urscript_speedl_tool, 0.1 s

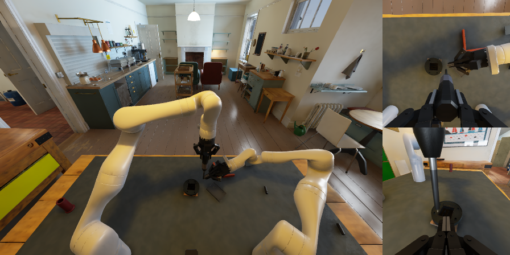R 107 734 493, -90 36 -23, -25 1 97, 0. L 76 515 469, 0 100 0, 100 0 -2, 32. Camera 843, 0 58 82, 100 0 0

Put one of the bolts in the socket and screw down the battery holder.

speedl(in_tool([-0.015, 0.081, 0.073, -0.02, -0.41, 0.01]), a=5) # right
rq_move(255) # right
speedl(in_tool([-0.016, -0.119, 0.051, 0.00, 0.00, 0.00]), a=5) # left
rq_move(255) # left
